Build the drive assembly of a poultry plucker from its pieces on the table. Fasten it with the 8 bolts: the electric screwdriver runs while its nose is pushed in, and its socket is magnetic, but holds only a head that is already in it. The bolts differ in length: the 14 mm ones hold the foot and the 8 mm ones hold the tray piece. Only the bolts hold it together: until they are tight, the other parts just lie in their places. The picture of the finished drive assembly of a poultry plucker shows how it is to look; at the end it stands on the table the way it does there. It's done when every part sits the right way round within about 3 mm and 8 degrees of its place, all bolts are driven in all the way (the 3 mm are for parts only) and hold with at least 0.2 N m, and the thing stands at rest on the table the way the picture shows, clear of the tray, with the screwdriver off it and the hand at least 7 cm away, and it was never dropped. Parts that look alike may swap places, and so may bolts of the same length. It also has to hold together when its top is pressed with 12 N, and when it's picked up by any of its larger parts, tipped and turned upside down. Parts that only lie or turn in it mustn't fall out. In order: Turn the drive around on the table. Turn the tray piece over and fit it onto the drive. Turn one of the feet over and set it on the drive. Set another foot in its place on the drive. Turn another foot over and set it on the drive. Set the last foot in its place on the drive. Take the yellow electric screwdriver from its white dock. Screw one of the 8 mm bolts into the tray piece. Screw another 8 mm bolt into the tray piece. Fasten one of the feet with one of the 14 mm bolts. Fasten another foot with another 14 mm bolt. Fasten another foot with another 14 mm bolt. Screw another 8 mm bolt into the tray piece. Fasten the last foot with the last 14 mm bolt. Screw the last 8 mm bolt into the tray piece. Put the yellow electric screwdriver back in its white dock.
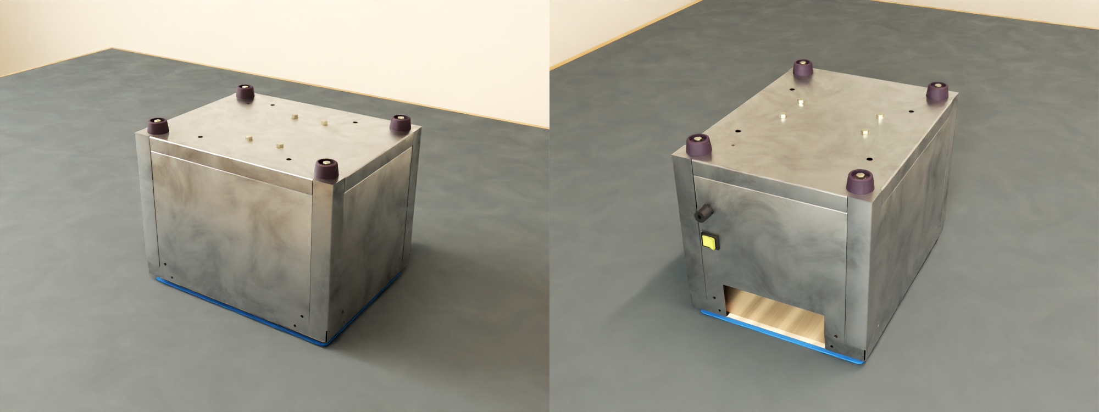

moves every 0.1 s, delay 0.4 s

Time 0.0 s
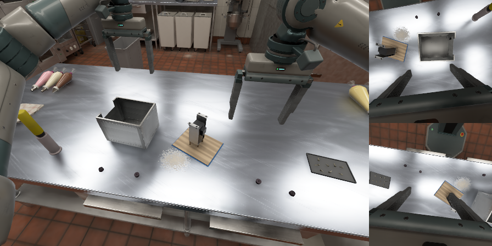C544 R549577334500600500401500515128e623542308 L449571396500600500401500515128e396533337

R500499499 L500499499
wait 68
R500500499
hold
Re502498500 Le500496501
L500500498
Re503494499 Le497492501
R500500498 L500501498
Re503493499 Le498490502
Le498490502
R501500499 Le497488502
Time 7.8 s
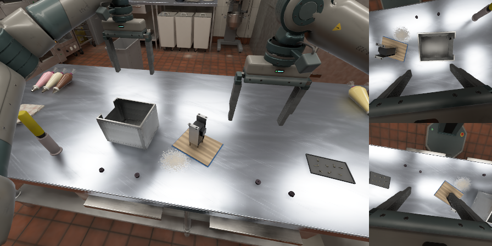C544 R549580334500600500401500515128e623543308 L449573396500600500401500515128e395534337

Le497488502
Le497488501
Le497487501
Le498487501
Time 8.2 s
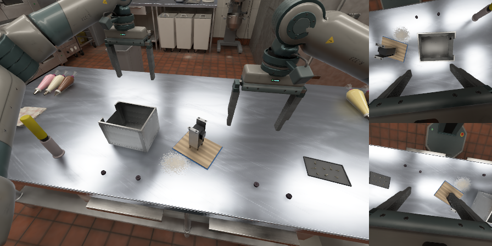C544 R549586334500600500401500515128e624546307 L449579396500600500401500515128e394537336

Le498487501
Le499486501
Le499486501
Le499486501
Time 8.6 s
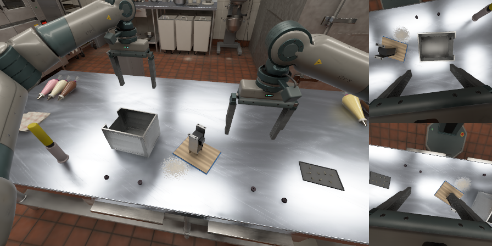C544 R549596334500600500401500515128e625553307 L449590396500600500401500515128e392542336

Le500486501
hold
Re501493497 Le501488501
Le501488501
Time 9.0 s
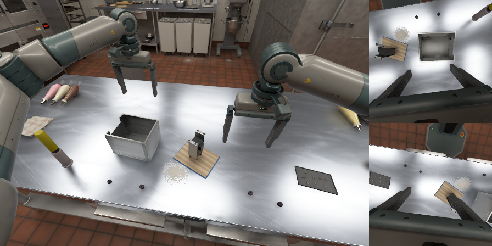C544 R549606334500600500401500515128e626559306 L449600396499600500401500514128e391548336

R500497499 L500498499
Re500492497 Le501489501
hold
Re500492497 L500497499e502490501
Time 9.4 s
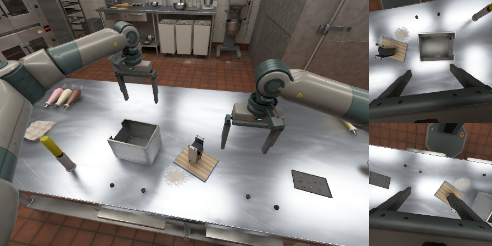C544 R549614334500600500401500515128e627564305 L449607396500600500401500515128e390551336

hold
hold
hold
hold
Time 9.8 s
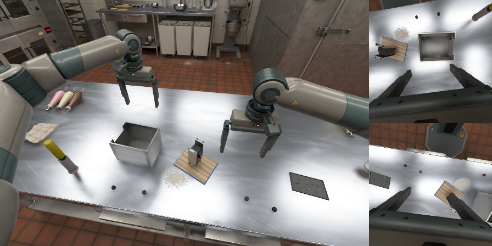C544 R549619334500600500401500515128e627567304 L449613396500600500401500515128e389554335

hold
hold
hold
hold
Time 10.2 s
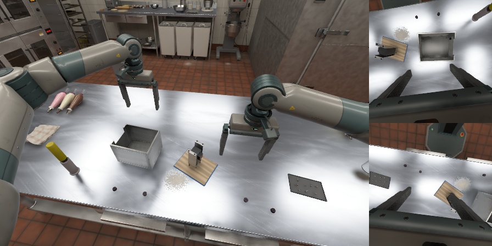C544 R549622334500600500401500515128e627569304 L449615396500600500401500515128e389555335

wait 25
L500499498500500500495
R499500500500503500500 L497501498
R496502502500507500500 L492505497500501500485
R491505506500515500500 L484513495
R486508510500522500495 L476520493500502500477
R481510514500530500500 L466528491500503500500
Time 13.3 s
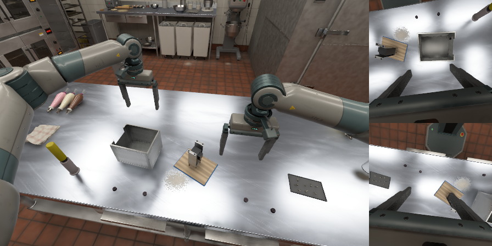C544 R549622334500600500401500515128e627568304 L449615396500600500401500515123e389555335

R478512517501535500500 L459533490501503500479
R476513518501538500500 L454536489500504500500
R475514519501539500496 L453536489500504500486
R475515519500540500500 L453537488500504500500
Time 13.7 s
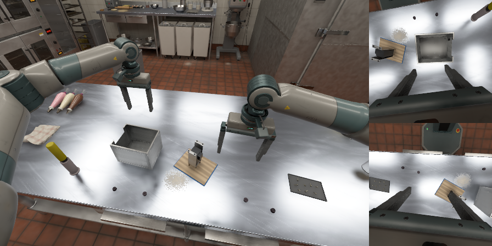C544 R546624336500600500405500532123e623570307 L444620395500600500401500516085e384558332

R475515519500540500500 L455537488500504500495
R475514519501540500500 L459534489501504500500
R475514519501540500495 L464530490
R475514519501540500500 L472522493501502500500
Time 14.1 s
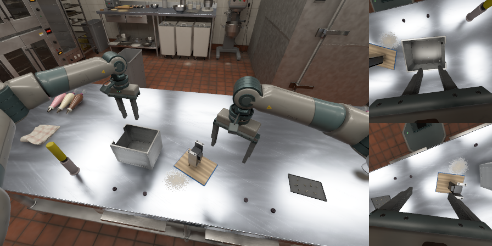C544 R538628342500600500427500568119e615574312 L429632392500600500402500520049e374563325

R474513519501540500500 L481515495
R475512520501540500500 L490508497500501500500
R475512519501540501500 L496503498
R476513519501540501500
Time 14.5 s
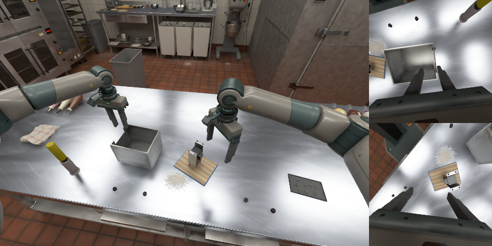C544 R530633349501600500465501594114e606578316 L416643389500600500403500524044e367567318

R476513518501540500503
R478512517501537500500
R480510515501532500495
R485508512501524500500
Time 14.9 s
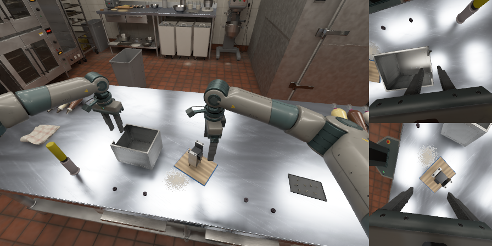C544 R521638356501600500509500600114e596582319 L412646388500600500403500525044e366568316

R490505508501517500500
R495503504
hold
hold
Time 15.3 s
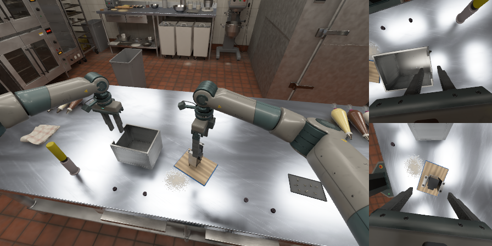C544 R514642361501600500548500588112e587585321 L412646388500600500403500525044e366568316

hold
hold
hold
hold
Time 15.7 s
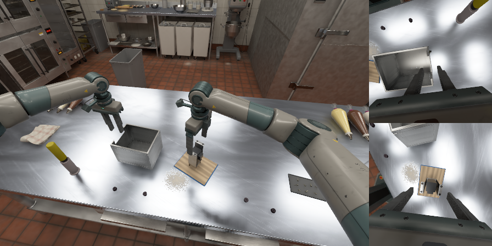C544 R512643363501600500557500582112e586586321 L412646388500600500403500525044e366568316

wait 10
R501501499
R500505500
R500511500
R500516500500500501495
R500521500
R500523500500501500492
R500522499
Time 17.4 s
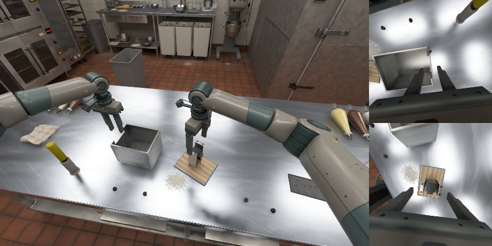C544 R512644364501600500557499582112e585587321 L412646388500600500403500525044e366568316

R501518499501500500497
R501513499
R501508499
R501504499
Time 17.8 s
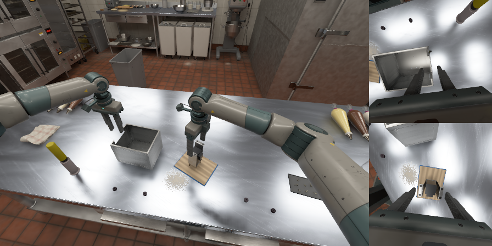C544 R512651364500600500558500582099e585590320 L412646388500600500403500525044e366568316

R501501499500500500500
hold
hold
hold
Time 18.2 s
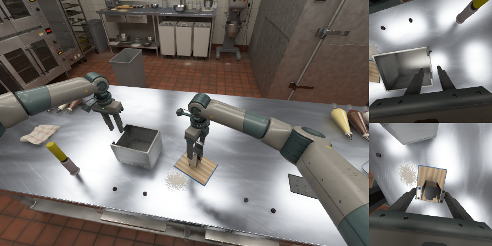C544 R512655364500600500557499582096e585592319 L412646388500600500403500525044e366568316

hold
R501499499500500500460
R501499499500500500460
R501499499500500500460
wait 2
R501499498500500500460
R501499498500500500490
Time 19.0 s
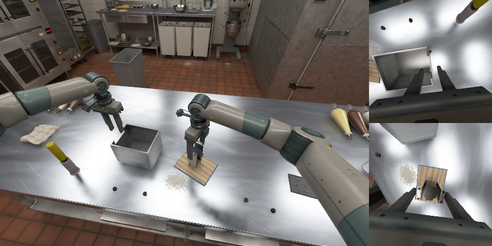C544 R512656364500600500557500582096e585592319 L412646388500600500403500525044e366568316

R501499498500500500490
R501499498500500500490
hold
hold
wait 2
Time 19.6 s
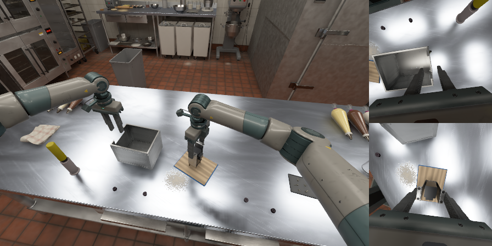C544 R512656364501600500558500582082e585592319 L412646388500600500403500525044e366568316

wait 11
R501498498
R501496498
R501494498
R501491498500503500500
R501489498500506500500
R501489498500513500500
R501488499500521501500
R501491500501526501500
R502494500501531500500
R502496500500534500500
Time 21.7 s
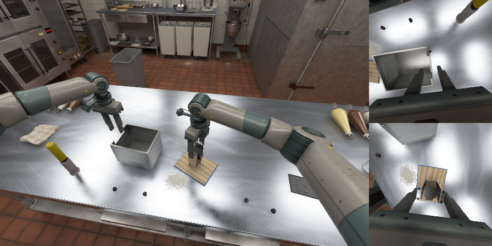C544 R512654363501600500562500578082e585592319 L412646388500600500403500525044e366568316

R502496500500535500500e494511497
R501496499500535500500
R502497498500536500500
R502497499500536500500
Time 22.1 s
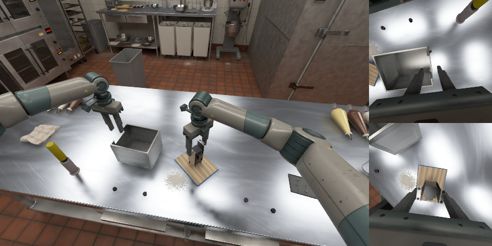C544 R512653364500600500584499554082e585593319 L412646388500600500403500525044e366568316

R503497499500536500500e498503499
R503497499500536500500e500496501
R502496499500536500500
R502496498500536500500
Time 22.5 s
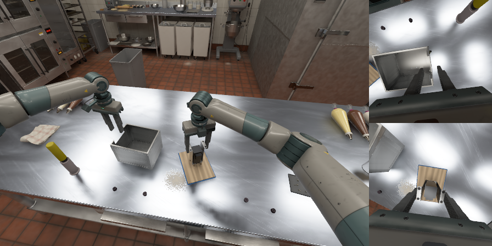C544 R513653364500600500599500517082e584597318 L412646388500600500403500525044e366568316

R502496497500536500500e499500501
R502496497500536500500e502495503
R502496498500536500500
R503497498500536500500
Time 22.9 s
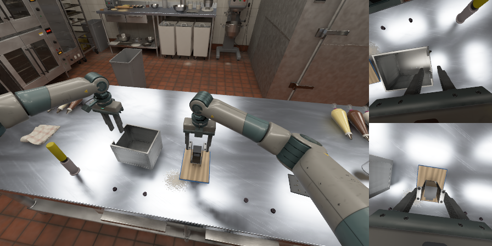C544 R513653364500600500597500476082e584598317 L412647388500600500403500525044e366568316

R502497498500536500500
R502497497500535500500e499498501
R501497497500535500500e500494502
R501497497500536500500
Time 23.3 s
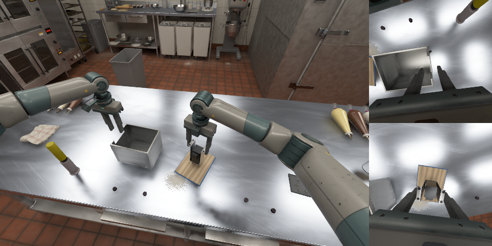C544 R514652364500600500579500439082e584597317 L412646388500600500403500525044e366568316

R502497497500536500500
R501498497500533500500
R501498497500528500500
R500500498500521500500
